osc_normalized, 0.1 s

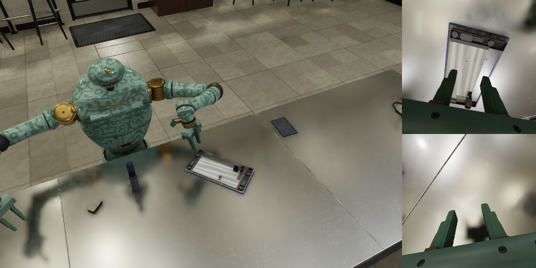R 552 -529 90, 40 39 -83, 70 -72 0, 41. L 509 302 153, 19 16 -97, -61 79 1, 40. Base. Camera 1470 -87 1192, -67 29 -68, 42 91 -2

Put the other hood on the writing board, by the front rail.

[0.000, 0.000, 0.000, 0.000, 0.000, 0.000, 0.25, 0.000, 0.000, 0.000, 0.000, 0.000, 0.000, 0.27, 0.000, 0.162, -0.001]
